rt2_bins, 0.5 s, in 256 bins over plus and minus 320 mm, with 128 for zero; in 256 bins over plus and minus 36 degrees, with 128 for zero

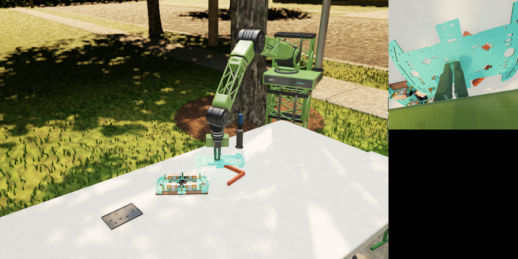R 1074 -43 826, 0 0 -100, -50 87 -1, 7. Base. Camera 2352 596 1641, -78 -47 -41, -51 86 -2

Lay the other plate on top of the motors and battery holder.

0 128 128 128 128 128 128 255 145 120 128
